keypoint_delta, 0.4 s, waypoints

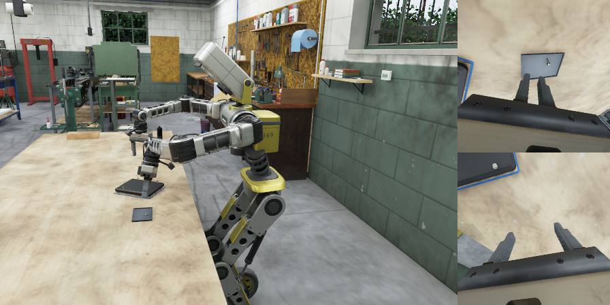R -444 522 1746, 0 100 1, -96 0 29, 80. L -329 566 1316, -14 94 -32, 4 -32 -95, 17. Base. Camera 1395, 1 28 96, 100 -2 0

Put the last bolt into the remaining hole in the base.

R500500500500500500500499500 L475525405568524577554502579 B500500500
